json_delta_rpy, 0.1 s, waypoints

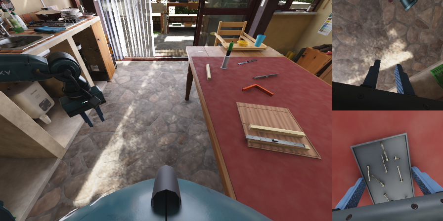R 91 -591 12, 0 0 -100, 25 -97 0, 96. L 419 258 170, 0 0 -100, -64 77 0, 31. Base. Head 0 45. Camera 111 -1 530, 71 0 -71, 0 -100 0

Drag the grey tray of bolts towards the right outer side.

{"right": {"position": {"x": 24.3, "y": 30.4, "z": 0.5}, "rotation": {"roll": -0.9, "pitch": -0.4, "yaw": 8.8}, "grip": 0.78}, "left": {"position": {"x": 0.2, "y": 0.2, "z": -0.3}, "rotation": {"roll": -0.1, "pitch": 0.0, "yaw": 0.0}}, "base": {"forward": -0.2, "left": -0.3, "turn_left": 0.0}, "head": {"pan": 0.1, "tilt": 0.0}}
